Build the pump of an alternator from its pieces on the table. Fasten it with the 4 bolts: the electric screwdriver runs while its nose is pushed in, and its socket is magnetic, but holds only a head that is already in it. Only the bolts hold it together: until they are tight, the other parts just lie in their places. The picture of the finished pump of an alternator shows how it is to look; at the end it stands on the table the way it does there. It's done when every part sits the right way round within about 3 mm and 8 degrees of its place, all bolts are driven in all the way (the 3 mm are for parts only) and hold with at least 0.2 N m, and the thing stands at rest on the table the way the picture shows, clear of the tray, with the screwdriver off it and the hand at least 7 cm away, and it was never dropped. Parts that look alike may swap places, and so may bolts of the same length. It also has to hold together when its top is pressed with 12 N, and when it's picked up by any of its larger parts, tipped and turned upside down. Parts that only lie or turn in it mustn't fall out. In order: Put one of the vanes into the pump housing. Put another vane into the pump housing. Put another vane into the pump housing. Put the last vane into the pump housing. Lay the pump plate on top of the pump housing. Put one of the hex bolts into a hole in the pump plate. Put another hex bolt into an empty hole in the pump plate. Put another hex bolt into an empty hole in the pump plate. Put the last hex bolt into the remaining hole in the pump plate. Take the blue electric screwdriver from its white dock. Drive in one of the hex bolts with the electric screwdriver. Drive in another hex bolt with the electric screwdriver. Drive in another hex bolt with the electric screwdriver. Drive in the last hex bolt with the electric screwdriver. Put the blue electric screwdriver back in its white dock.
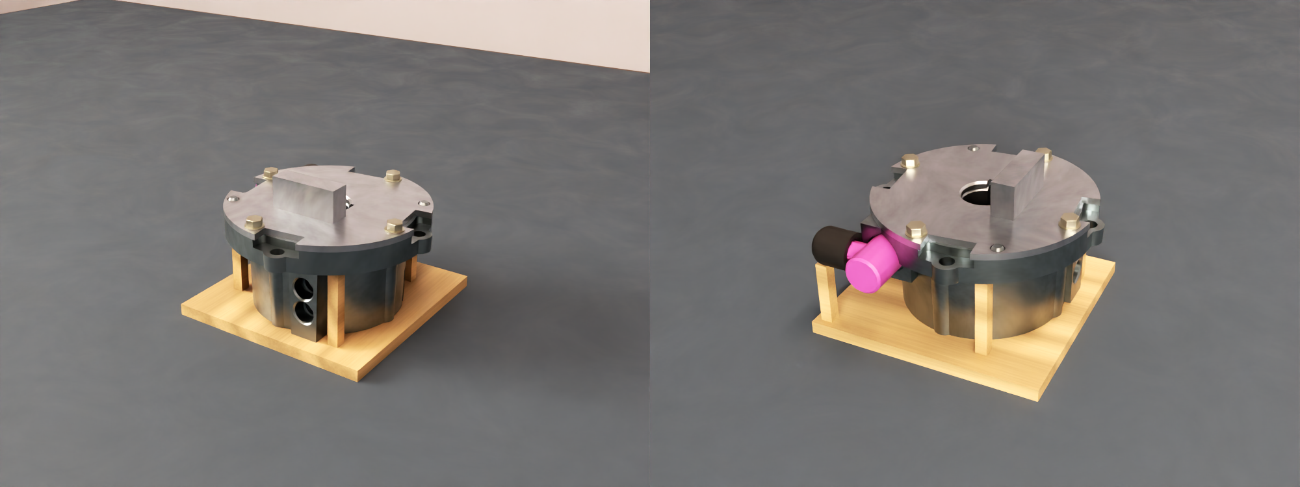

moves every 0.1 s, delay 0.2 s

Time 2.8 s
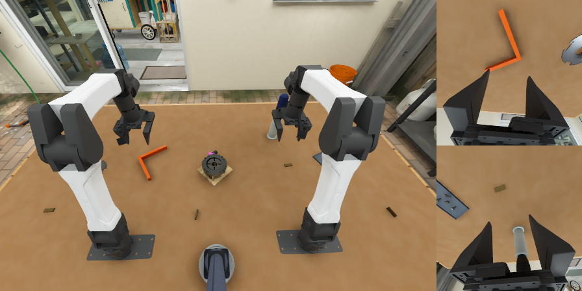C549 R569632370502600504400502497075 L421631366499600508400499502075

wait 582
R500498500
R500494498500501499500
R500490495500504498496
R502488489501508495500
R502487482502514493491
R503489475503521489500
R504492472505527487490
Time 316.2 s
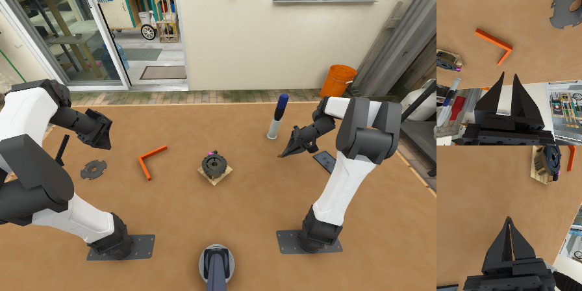C549 R557642357435576493429444543004 L401621352531587539420501561020

R445505478472503491500
R446507475473503489500
R448508473475502487500
R454509473478502486500
R461510475483501487500
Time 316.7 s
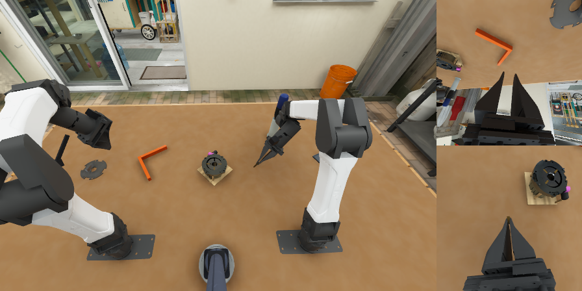C549 R531644347445576465427476564004 L401621352531587539420501561020

R472510480488501490500
R482508487493500493500
R491505493496500495500
hold
hold
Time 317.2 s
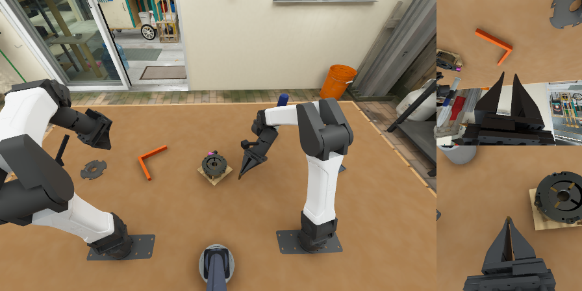C549 R519648339455575452427499568004 L401621352531587539420501561020

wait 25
R500504501
R500508501
R500512501
R500514500
R500515500501500499500
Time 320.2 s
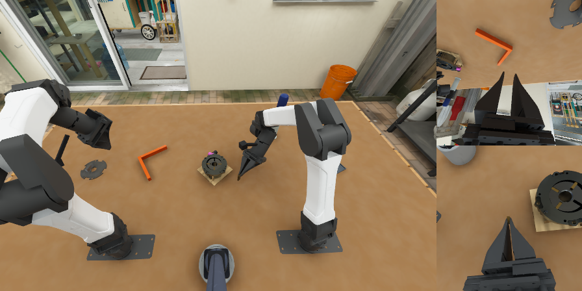C549 R519649339455576452427499568004 L401621352531587539420501561020

R500515500
R501512500
R501508500500501499514
R500504499500501499505
R500503500500500499497
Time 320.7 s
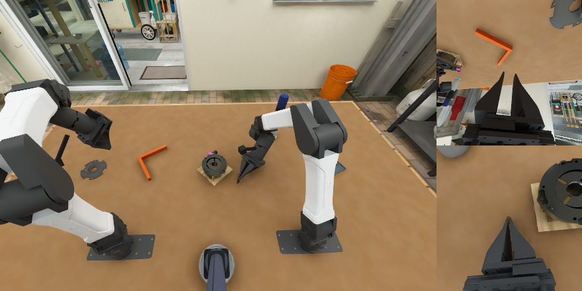C549 R519654339455576453427499568006 L401621352531587539420501561020

R500502500500500499497
R500502500500500500508
R501501500
R501499500500500500504
R500495500
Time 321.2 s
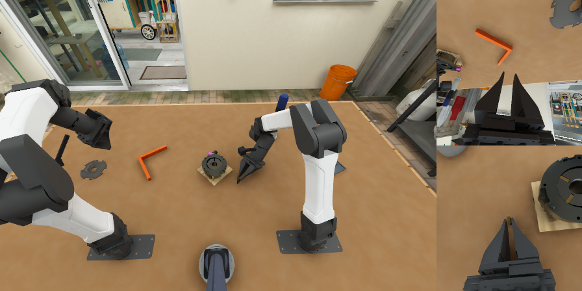C549 R519655339455576453427500569018 L401621352531587539420501561020

R500490499
R501486499502499497500
R501485499504498493500
R502487499506497486500
R502490498509496481500
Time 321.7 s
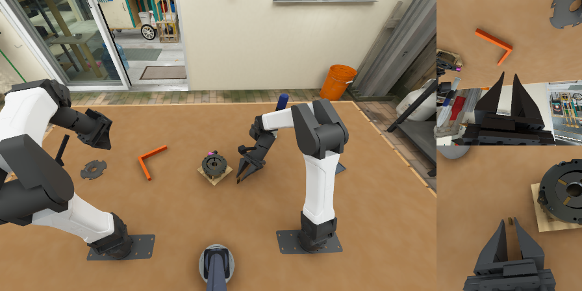C549 R519652339457578454427500568020 L401621352531587539420501561020

R502494498513496475500
R502498498516496472500
R503500499519497471500
R503500499521498471504
R503499499523498473500
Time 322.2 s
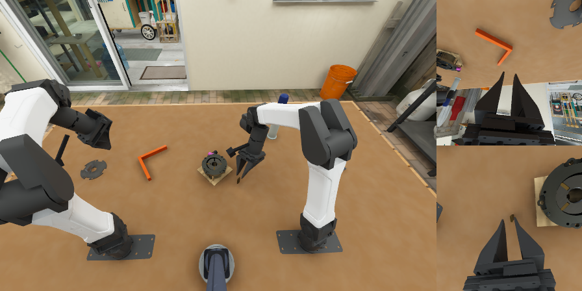C549 R519649339489595470426512566020 L401621352531587539420501561020

R503499500525498474497
R503499500526498476500
R504499500527498477500
R503498500528497479500
R503497501529496481500
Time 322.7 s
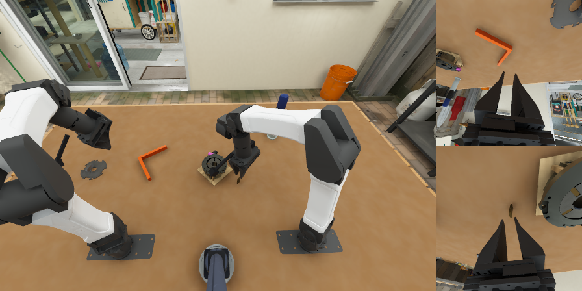C549 R519648339529595510430514570021 L401621352531587539420501561020

R501499501527495485500
R501501501523495488500
R500503501517496492500
R500503501511498495500
R501502501505499497500
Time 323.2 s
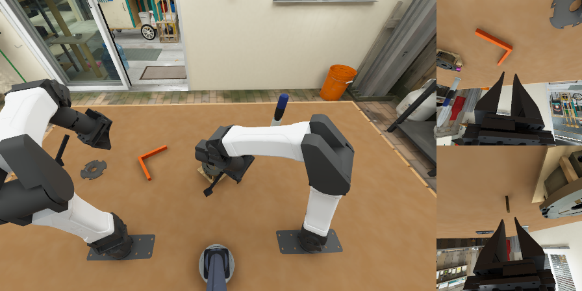C549 R518648339547574548427502569021 L401621352531587539420501561020

hold
hold
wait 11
R501501500
R502503501501501499500
R503505502501501499497
